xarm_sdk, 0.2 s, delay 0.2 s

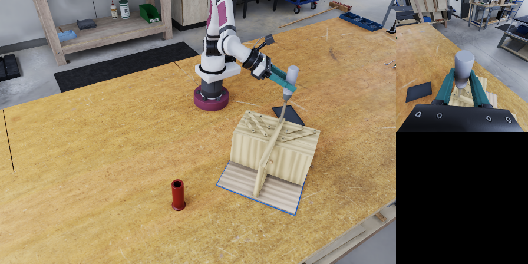R 441 20 337, 57 67 -48, 75 -66 -1, 33. Camera 1007 -669 880, -64 38 -67, 50 86 1
arm.set_servo_cartesian([440.6, 19.9, 337.2, -178.5, -61.6, 47.5])
arm.set_gripper_position(348)

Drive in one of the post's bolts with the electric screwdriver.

arm.set_servo_cartesian([440.7, 19.9, 333.9, -178.5, -61.6, 47.5])
arm.set_gripper_position(0)
